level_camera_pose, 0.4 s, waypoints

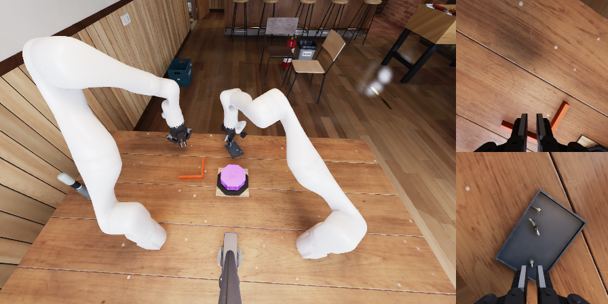R 14 766 683, 0 100 0, -48 0 -87, 10. L -238 658 579, 0 100 0, 89 0 46, 11. Camera 819, 0 79 62, 100 0 0
R504691421500600500452500413010 L441664395500600500589500546011

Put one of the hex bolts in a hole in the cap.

R506696420500600500463500407010
